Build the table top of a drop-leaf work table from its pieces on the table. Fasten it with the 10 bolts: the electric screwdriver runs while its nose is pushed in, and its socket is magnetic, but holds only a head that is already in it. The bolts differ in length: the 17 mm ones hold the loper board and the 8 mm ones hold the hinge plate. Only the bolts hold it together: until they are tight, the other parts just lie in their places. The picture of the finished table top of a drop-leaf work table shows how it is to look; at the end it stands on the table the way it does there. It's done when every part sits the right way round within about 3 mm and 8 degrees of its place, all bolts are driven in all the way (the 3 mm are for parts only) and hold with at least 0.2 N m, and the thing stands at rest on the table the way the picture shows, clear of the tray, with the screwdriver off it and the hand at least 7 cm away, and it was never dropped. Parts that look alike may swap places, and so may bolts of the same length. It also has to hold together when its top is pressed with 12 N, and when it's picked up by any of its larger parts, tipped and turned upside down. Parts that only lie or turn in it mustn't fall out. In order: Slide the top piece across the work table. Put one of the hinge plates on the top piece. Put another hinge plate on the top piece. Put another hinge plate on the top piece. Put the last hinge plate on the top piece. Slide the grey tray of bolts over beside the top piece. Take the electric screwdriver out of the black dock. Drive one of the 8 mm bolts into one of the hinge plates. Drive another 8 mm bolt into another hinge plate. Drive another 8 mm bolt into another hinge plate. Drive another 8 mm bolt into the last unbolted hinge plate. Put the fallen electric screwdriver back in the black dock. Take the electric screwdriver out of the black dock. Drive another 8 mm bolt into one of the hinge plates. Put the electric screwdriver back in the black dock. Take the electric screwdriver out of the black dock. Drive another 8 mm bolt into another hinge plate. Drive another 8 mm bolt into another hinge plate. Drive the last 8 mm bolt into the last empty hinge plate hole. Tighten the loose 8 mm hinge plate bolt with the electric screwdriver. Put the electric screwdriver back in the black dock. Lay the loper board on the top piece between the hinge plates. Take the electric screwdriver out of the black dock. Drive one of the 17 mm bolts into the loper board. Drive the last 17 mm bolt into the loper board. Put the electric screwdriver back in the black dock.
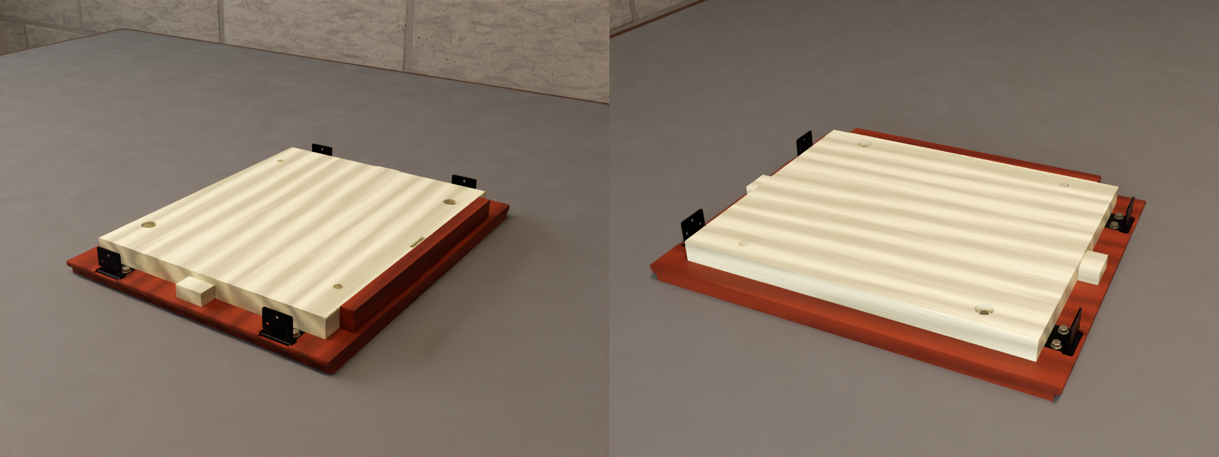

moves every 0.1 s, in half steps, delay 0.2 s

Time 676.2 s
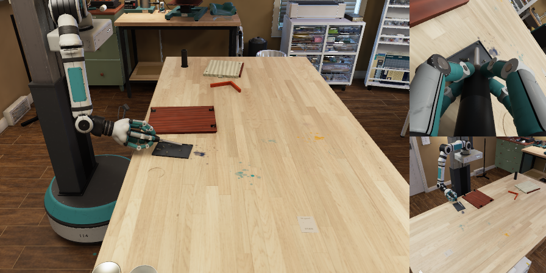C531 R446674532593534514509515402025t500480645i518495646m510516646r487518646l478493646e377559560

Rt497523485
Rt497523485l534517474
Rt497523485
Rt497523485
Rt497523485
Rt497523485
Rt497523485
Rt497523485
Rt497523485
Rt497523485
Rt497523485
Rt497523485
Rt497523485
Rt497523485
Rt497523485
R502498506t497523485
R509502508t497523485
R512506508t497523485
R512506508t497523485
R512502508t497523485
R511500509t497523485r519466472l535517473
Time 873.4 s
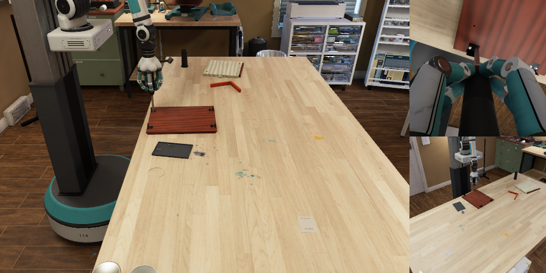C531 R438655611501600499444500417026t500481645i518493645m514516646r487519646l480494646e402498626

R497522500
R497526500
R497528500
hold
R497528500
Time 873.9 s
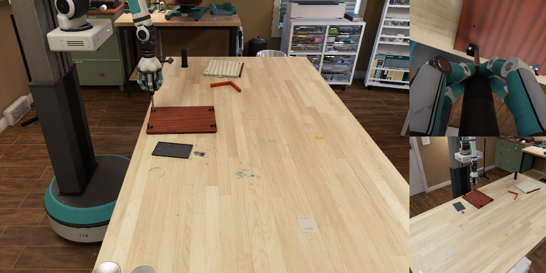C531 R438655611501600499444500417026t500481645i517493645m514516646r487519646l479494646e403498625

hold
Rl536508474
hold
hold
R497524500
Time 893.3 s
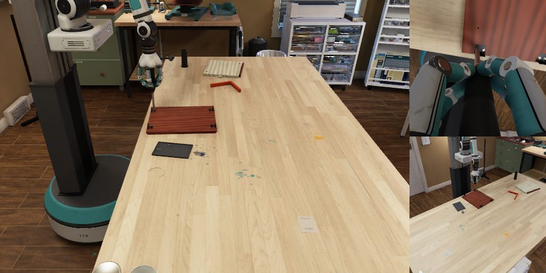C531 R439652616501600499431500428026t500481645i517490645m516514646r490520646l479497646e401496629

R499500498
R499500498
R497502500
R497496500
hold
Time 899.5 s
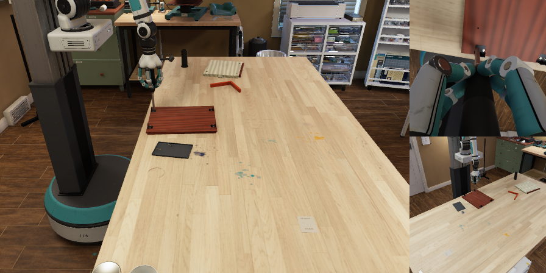C531 R438653616501600499431500428026t500481645i517490645m516514646r490520646l479497646e401496629

R499504498
R499512498
R497520500
R497520500
R497520500i468515474m474473473r519468474l536507474
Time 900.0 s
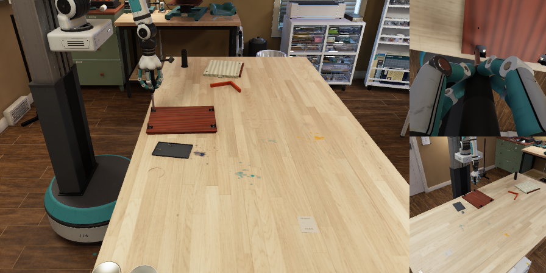C531 R438655616501600499431500428026t500481645i517490645m516514646r490520646l479497646e402497628

R496522498t500524484
R496520501
hold
R498520501
R499520498
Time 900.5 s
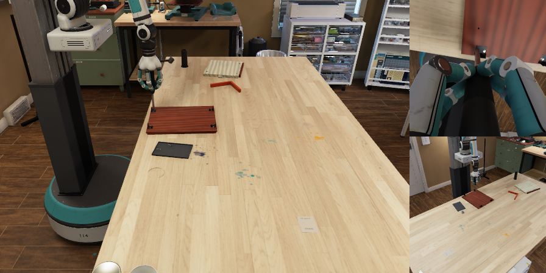C531 R438655616501600499430500428026t500481645i516490645m517514646r490521646l479497645e403497628

R497520497
hold
Rl536504474
hold
hold
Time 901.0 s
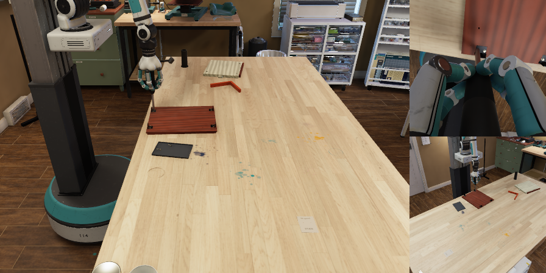C531 R438655616501600499431500428026t500481645i516489645m518512645r492521645l479499645e403498628

hold
hold
hold
hold
R497514500
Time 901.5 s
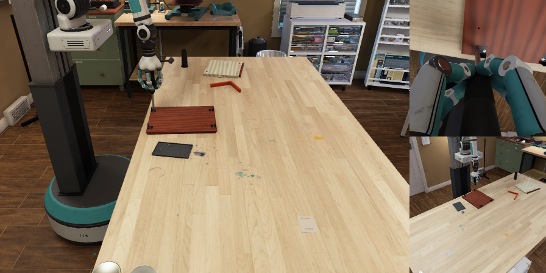C531 R438655616501600499431500428026t500481645i516489645m518512645r492521645l479499645e403498628

R497500500
R499492498
R499494498
hold
hold
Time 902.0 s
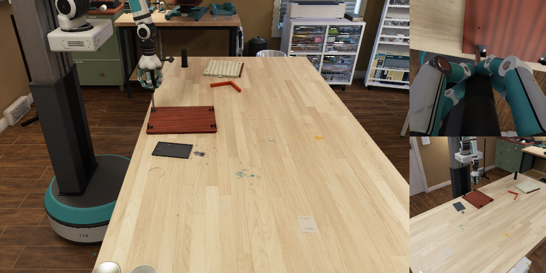C531 R438654616501600499431500428026t500481645i516489645m518512646r492521645l479499645e402497628

hold
hold
hold
hold
hold
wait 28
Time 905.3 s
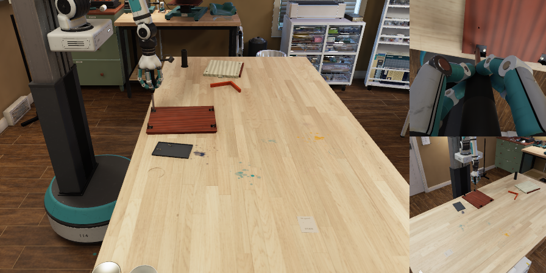C531 R438654616501600499431500428026t500481645i516489645m518512646r492521645l479499645e402497628

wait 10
R503500492504500505500
R514500483512500514500
R524502473518500521500
R529504469524500524500
R531506468524500524500
R529508469523500523500
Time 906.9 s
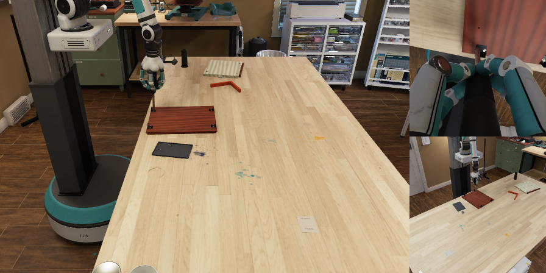C531 R441654613492599507431500428026t500481645i516489645m518512646r492521645l479498645e405500624

R524508476518500521500l536506473
R518508481514500517500
R511502488508500509500
R505494493
R500486497
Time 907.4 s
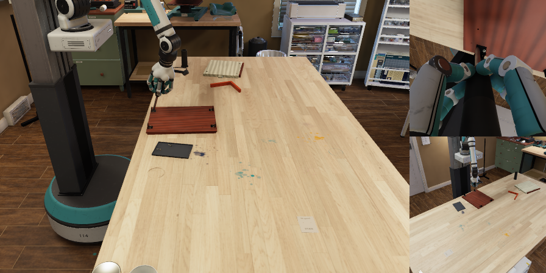C531 R447656607473593526431499428026t500481645i516489645m518512646r492521646l479499645e415513614

R500480497
R500484497
hold
hold
R500496500
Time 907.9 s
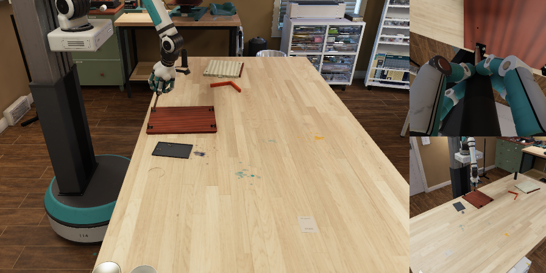C531 R449654605470591528430499428026t500481645i516489645m518512646r492521646l479499645e415513614

hold
hold
hold
hold
Ri468516474
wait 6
Rr518468473
hold
hold
Ri468516473
hold
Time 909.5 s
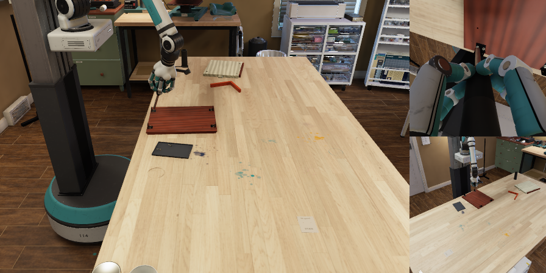C531 R449654605470591528430499428026t500481645i516489645m518512646r492521646l479499645e415513614

hold
hold
hold
hold
hold
hold
hold
Rr517467474
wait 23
Ri468517473
Rr517467473
R502490499
R511476498
R524462497502492496500
R536452498507474486500
R541452496509458476500
R537464494508448472500
R529480493508444469500
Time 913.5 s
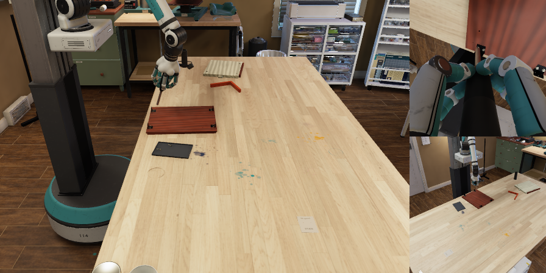C531 R454647605472592527437504422026t500481645i516489645m518512646r492521645l479499645e413510616

R524490495508442469500
R523492493506442471500
R523492493502440472500
R520494493501440470500
R520494493499440472500
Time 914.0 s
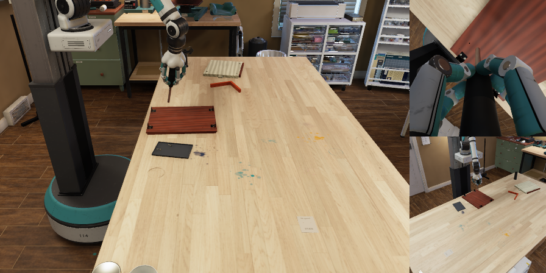C531 R463642603485596523488521403026t500481645i516489645m518512646r492521645l479499645e410506618

R520494493498440473500
R522496494495438473500
R522498494493438474500
R522496492492440475500
R522496492492440475500
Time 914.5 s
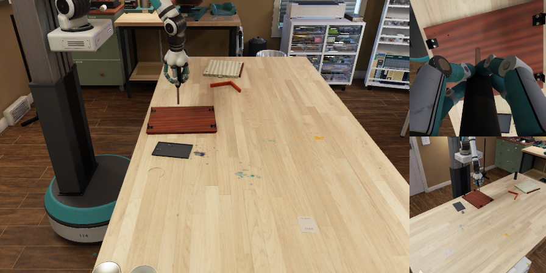C531 R470642601500599517548515413026t500481645i516489645m518512646r492521645l479499645e408504619

R522498492489438475500
R522500492485438476500
R522500492483440478500
R520500493484440479500
R520502493482440479500
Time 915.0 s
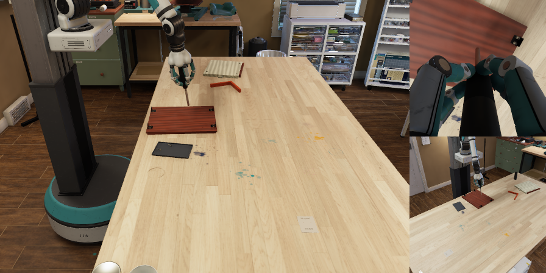C531 R477642599514598511589492454026t500481645i516489645m518512646r492521645l479499645e407503620

R522502492479440479500
R523502493477440480500
R522502492477442483500
R520502493477446483500
R519502491478452484500m471475473
